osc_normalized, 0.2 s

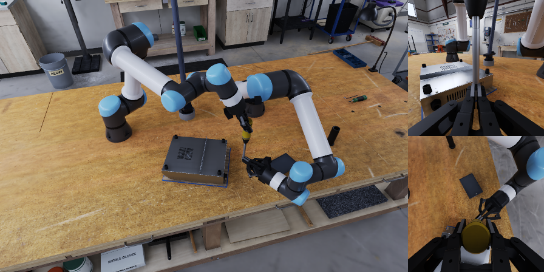R 518 172 315, 9 46 -88, 98 -20 -1, 36. L 535 183 107, -86 -52 0, -52 86 0, 2. Camera 1235 -184 999, -71 17 -69, 25 97 -2

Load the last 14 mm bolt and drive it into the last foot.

[0.000, 0.000, 0.000, 0.000, 0.000, 0.000, 0.39, 0.002, -0.003, -0.002, 0.000, 0.000, 0.000, 1.00]
